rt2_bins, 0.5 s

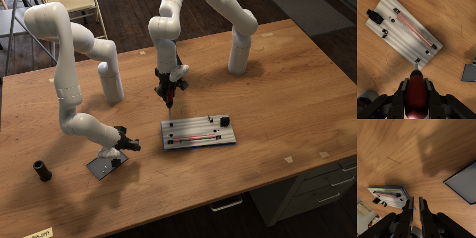R 447 -310 94, -14 52 -84, -49 -78 -40, 11. L 315 -122 204, 3 2 -100, 50 -86 0, 32. Camera 1155 -357 1109, -60 20 -77, 31 95 0

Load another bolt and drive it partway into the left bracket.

0 128 107 126 95 150 66 222 128 128 128 128 128 128 255
